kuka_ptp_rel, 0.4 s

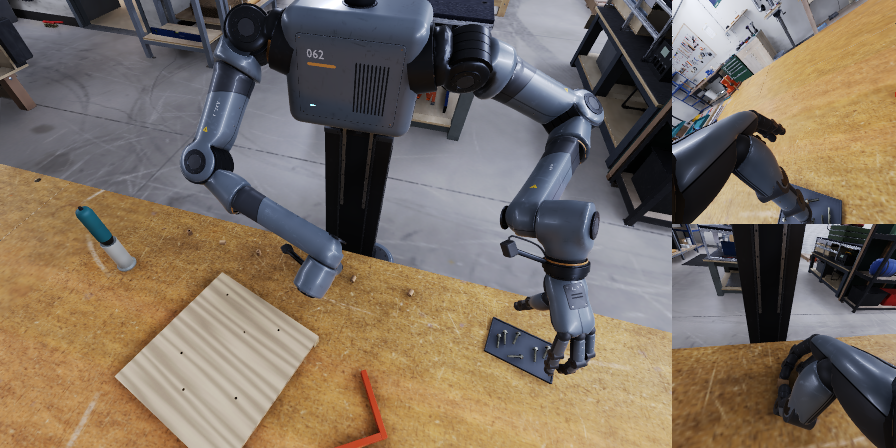R joints 41 22 -74 90 82 -95 -65, 314 -32 762, -14 -45 -88, -85 52 -13, 0, tips 18 34 107, 25 57 108, 6 44 64, -13 41 58. L joints -24 66 5 127 32 -65 58, 456 446 951, 0 0 -100, -90 -43 0, 96, tips 17 13 122, 29 -106 123, 6 -107 125, -18 -107 121. Torso joints 708. Base. Camera 780 136 1542, -63 -15 -76, -25 97 2

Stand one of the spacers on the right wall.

R: PTP_REL {A1 0.01, A2 2.86, A3 2.63, A4 4.10, A5 1.08, A6 0.02, A7 0.55}
R: GRIP(0.1)
R: SET_middle({middle_x 0.0, middle_y 1.0, middle_z -0.4})
R: SET_ring({ring_x -0.1, ring_y 1.1, ring_z -0.9})
L: PTP_REL {A1 -0.04, A2 -0.01, A3 0.02, A4 0.09, A5 -0.05, A6 -0.05, A7 0.04}
